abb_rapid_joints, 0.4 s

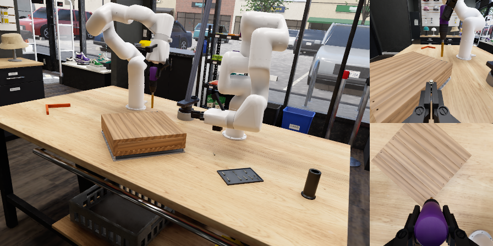R joints 118 -48 -38 139 -49 82 -90, 269 -46 292, 37 5 -93, 13 -99 -1, 36. L joints -38 5 5 160 62 92 14, 303 224 151, 8 -99 -8, -100 -9 0, 2. Camera 1324 738 522, -82 -46 -34, -51 85 9
T_ROB_R: MoveAbsJ [117.5,-48.0,-37.8,139.4,-49.2,81.8,-90.3], vmax, fine, tool0;
T_ROB_R: g_MoveTo 36.4;
T_ROB_L: MoveAbsJ [-38.3,5.3,5.5,159.5,61.8,92.0,13.7], vmax, fine, tool0;
T_ROB_L: g_MoveTo 1.9;

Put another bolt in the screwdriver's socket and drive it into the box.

T_ROB_R: MoveAbsJ [120.5,-43.2,-35.0,125.6,-44.7,89.4,-96.7], vmax, fine, tool0;
T_ROB_R: g_MoveTo 0.9;
T_ROB_L: g_MoveTo 0.0;
